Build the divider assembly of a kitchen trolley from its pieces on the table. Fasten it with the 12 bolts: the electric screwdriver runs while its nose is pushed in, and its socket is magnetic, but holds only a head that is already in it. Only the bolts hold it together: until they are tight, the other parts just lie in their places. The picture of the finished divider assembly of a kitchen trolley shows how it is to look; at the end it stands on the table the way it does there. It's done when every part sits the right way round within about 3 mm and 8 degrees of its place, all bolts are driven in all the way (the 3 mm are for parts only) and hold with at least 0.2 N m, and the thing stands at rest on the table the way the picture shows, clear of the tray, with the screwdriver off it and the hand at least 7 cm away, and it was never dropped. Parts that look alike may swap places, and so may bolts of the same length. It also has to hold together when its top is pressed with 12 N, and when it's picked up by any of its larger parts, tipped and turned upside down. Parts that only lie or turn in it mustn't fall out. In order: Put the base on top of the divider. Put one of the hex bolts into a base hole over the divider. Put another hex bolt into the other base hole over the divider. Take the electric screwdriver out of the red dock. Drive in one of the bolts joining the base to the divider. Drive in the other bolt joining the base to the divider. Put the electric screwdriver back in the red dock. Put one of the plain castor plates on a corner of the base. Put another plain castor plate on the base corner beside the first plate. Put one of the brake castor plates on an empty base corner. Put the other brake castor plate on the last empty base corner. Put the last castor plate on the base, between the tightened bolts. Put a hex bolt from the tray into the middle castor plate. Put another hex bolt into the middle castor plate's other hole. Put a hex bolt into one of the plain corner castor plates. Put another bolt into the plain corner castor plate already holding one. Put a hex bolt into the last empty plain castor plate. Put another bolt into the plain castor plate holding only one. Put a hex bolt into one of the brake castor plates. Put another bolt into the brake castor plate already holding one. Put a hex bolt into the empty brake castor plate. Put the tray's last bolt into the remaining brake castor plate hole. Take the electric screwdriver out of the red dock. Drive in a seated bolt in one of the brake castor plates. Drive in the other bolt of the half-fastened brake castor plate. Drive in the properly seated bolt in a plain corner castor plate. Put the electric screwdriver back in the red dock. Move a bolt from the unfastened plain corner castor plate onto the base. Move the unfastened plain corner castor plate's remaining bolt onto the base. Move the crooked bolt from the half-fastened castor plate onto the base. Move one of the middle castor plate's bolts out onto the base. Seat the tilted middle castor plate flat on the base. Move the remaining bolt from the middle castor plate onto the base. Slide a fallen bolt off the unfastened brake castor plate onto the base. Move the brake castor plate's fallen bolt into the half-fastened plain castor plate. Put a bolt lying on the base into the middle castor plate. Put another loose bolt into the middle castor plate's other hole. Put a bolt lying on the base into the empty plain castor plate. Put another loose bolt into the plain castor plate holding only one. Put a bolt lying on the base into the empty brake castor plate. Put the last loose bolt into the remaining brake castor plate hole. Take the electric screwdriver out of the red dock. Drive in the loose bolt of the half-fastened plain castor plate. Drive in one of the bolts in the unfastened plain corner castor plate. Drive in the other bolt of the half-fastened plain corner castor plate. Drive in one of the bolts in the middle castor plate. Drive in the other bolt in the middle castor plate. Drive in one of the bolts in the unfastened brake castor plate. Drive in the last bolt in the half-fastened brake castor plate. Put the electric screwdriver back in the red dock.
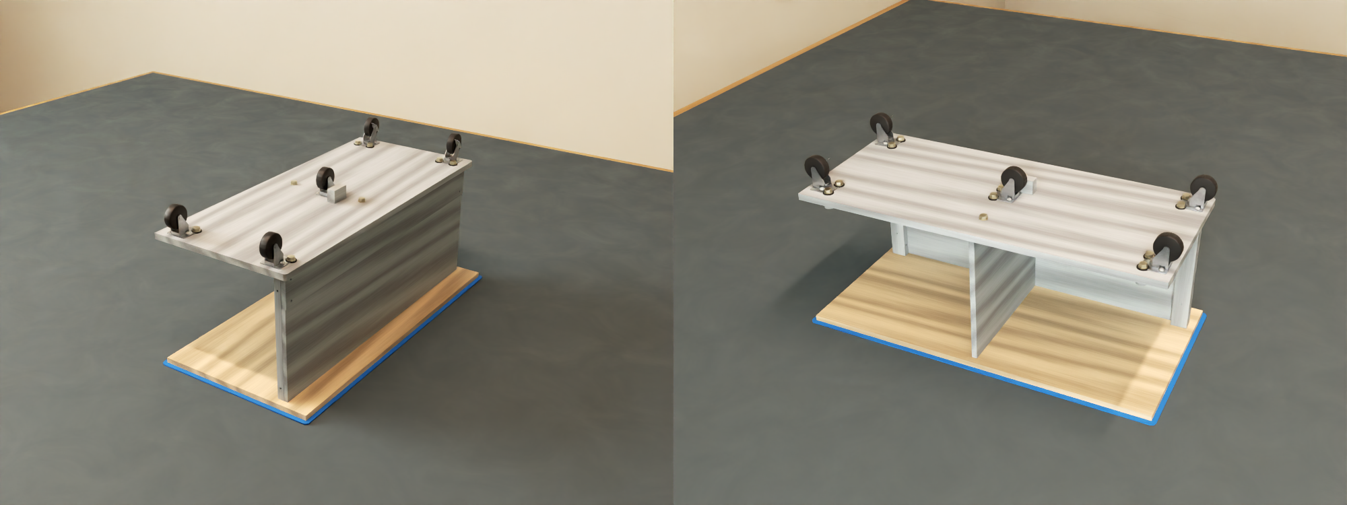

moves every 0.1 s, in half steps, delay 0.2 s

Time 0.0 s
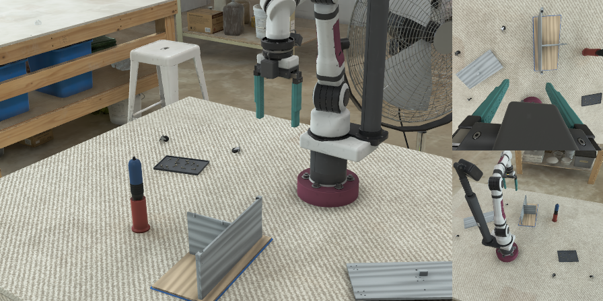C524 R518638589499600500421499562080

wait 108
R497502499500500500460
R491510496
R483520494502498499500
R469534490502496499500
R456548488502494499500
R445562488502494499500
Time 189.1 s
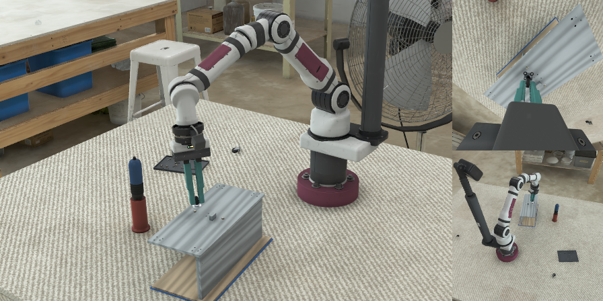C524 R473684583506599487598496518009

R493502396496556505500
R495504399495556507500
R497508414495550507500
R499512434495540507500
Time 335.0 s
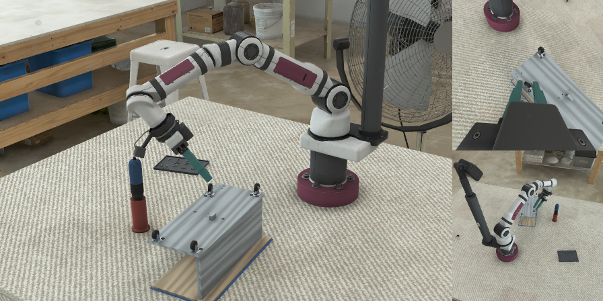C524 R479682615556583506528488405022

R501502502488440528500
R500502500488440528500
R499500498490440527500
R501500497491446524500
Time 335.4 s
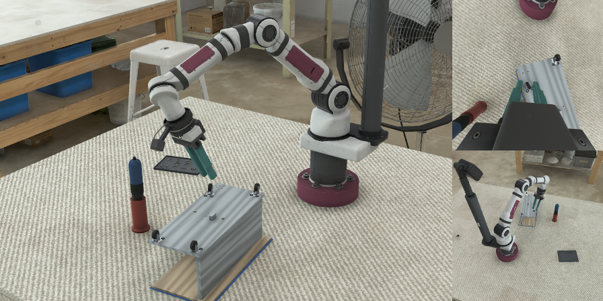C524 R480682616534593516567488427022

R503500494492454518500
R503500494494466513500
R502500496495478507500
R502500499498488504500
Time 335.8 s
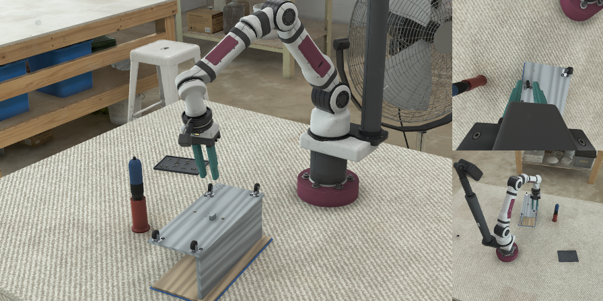C524 R480682615510598518591498460022

hold
hold
hold
hold
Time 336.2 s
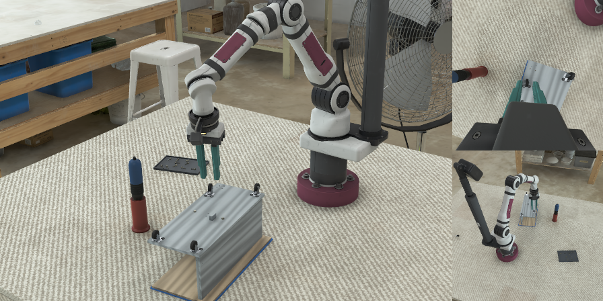C524 R480682615505599516595500470022

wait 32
R500502500
R500506500
R501512502500498500503
R501520502
R498524501
R498522501500498500497
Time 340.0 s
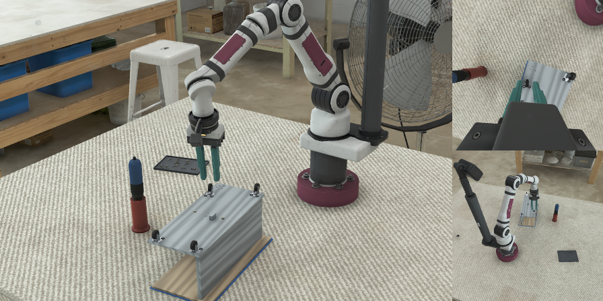C524 R480684615505599516595500470022

R498518501
R500514500
R500508500
hold
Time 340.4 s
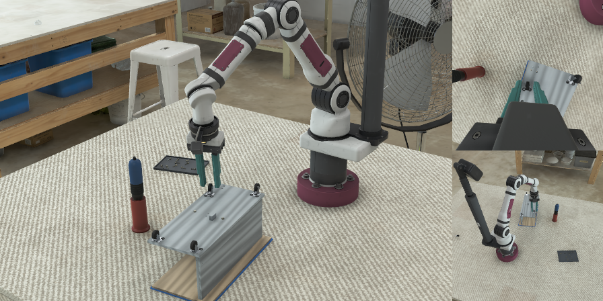C524 R480688615505598517596500472020

hold
R500500500500500500480
hold
hold
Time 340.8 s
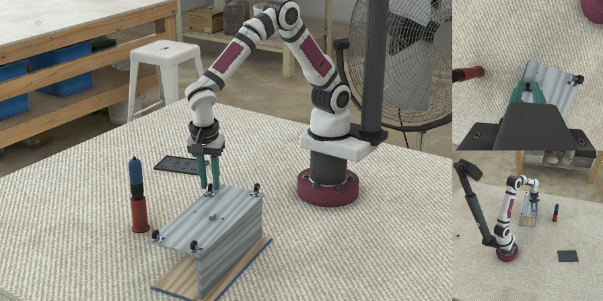C524 R480689615505599517596500472020

hold
hold
hold
hold
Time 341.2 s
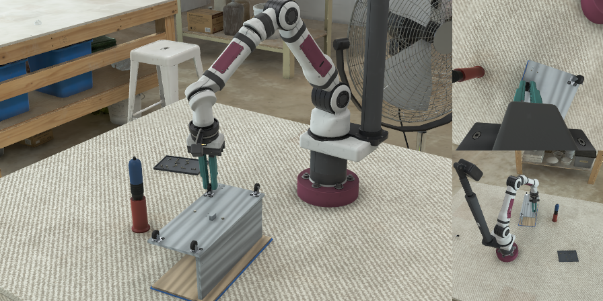C524 R480689615505599517596500472010

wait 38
R500498500
R501494502
R503488505500504500500
R514484517500510500500
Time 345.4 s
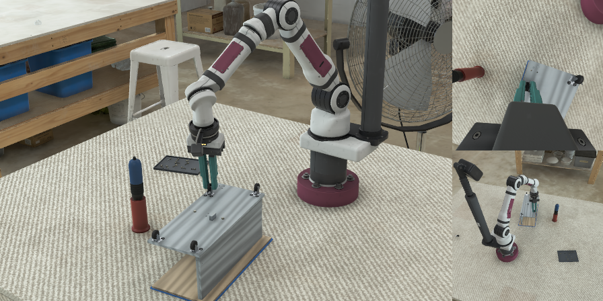C524 R480689615505599517596500472010

R523482528501516502500
R528488537502520503500
R530496540503522501500
R524502530502518499500
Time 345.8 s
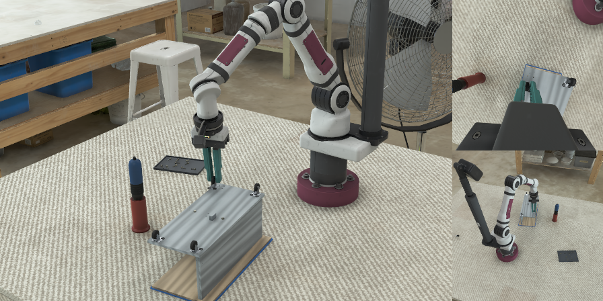C524 R484686619505599516593502464010

R515504519502510499500
R507504508502504499500
hold
R500500500
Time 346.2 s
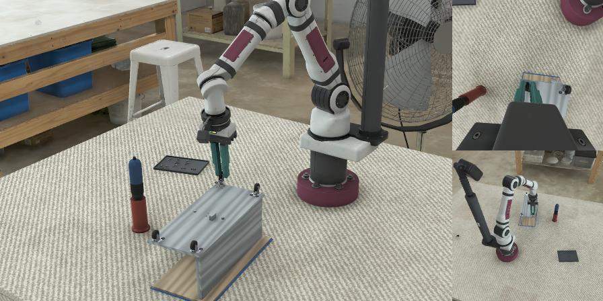C524 R488686625506598516589502454010

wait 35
R500502500
R500506500
R500508500
R500508500
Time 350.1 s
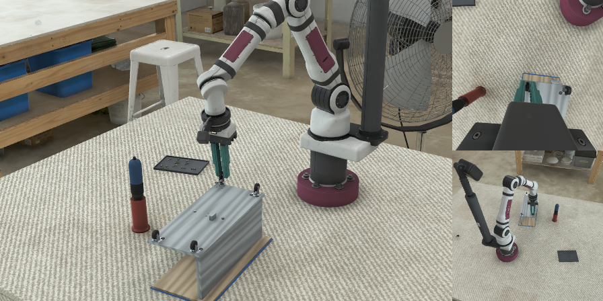C524 R488687625506598516589502454010

R500506500502502499500
hold
R500500500500500500500
R500500500
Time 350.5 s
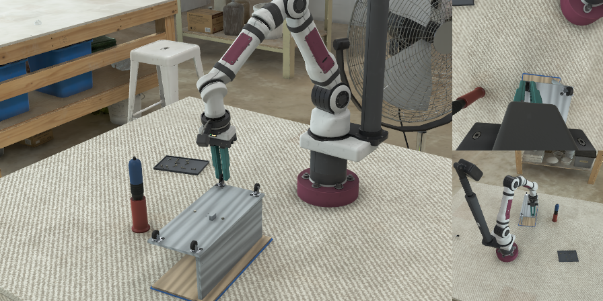C524 R488688625507598517588502453010

hold
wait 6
R500502500
R500504500
R500506500
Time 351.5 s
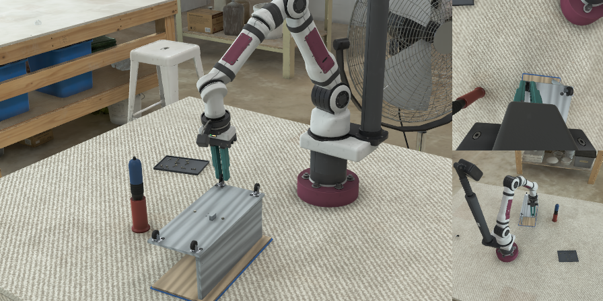C524 R488688625507598517588502453010

R500506500
R500504500
hold
hold
hold
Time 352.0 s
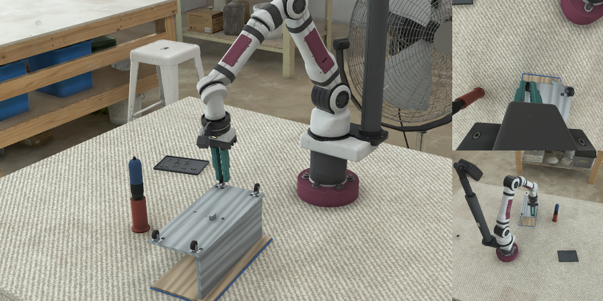C524 R488689625507598517588502453010

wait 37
R500500500500500500514
R500500500500500500507
hold
hold
hold
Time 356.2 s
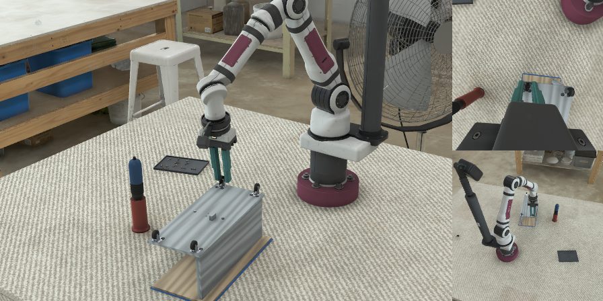C524 R488689625507598517588502453017

R500496500
R498490501500500500510
R498480501
R500470500
R502470499
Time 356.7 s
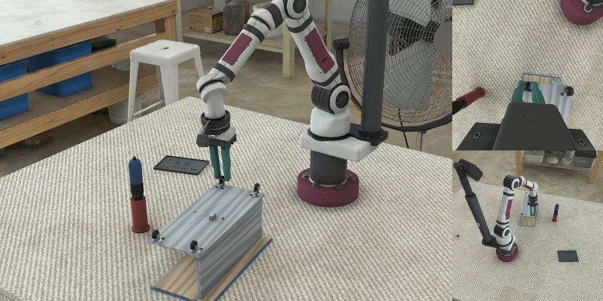C524 R488688625507598517588502453017

R500476500
R500486500
R500494500
hold
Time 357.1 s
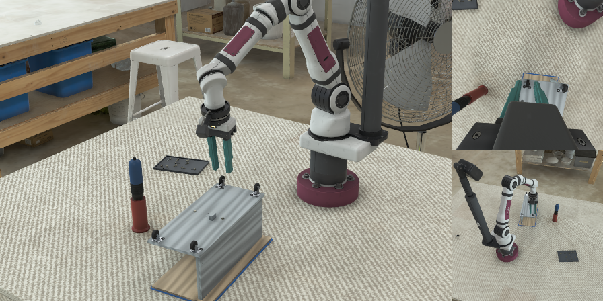C524 R488682625507598516588502453027

hold
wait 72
R500500500500500500505
R508496493499496498500
R516492484495492499500
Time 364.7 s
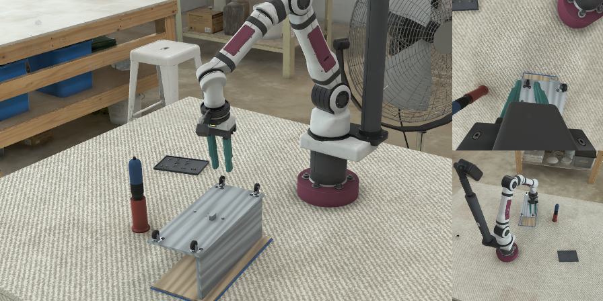C524 R488682625507598517588502453027

R533486469488482495500
R551482457483474491500
R569482444479468487500
R583488436474462483500
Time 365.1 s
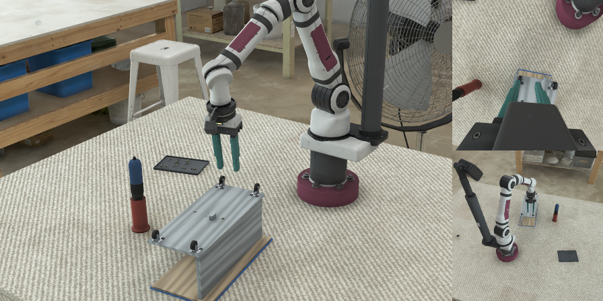C524 R493680621508599512592497462032

R594498434472460479503
R597506437471462478500
R598514441473464477497
R598520441472464475500
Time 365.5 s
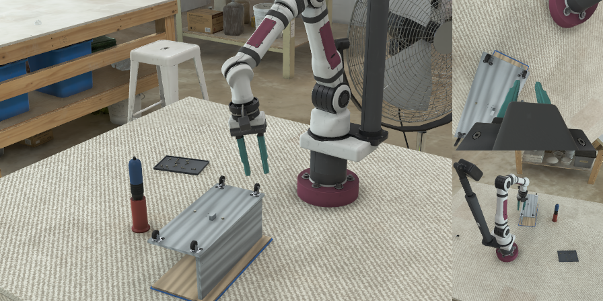C524 R511678608518598498598482490035

R597526444473466474500
R598528446474468476500
R600528449474468476500
R601528455474468476500
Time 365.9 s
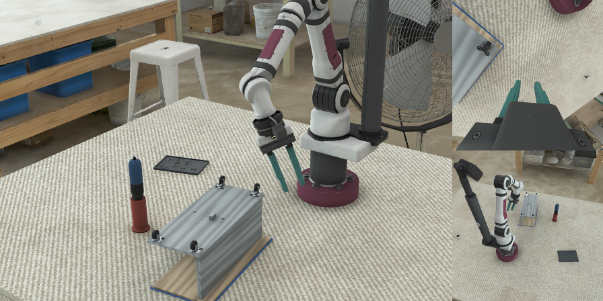C524 R532683596536592488592466519029

R602528460474470478500
R603526466475470480500
R606524471476470482500
R608524475477470483500
